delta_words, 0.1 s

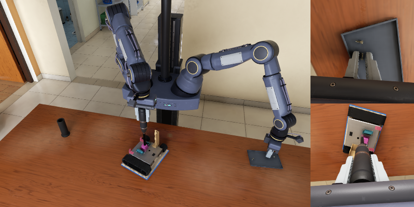R -61 645 709, 0 100 0, -97 0 24, 32. L 552 896 711, 0 100 1, -48 1 -88, 12. Base. Camera 915, -1 62 78, 100 1 0

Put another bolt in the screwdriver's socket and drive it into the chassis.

R up 1 close 32 L right 1 up 8 tipaway 0
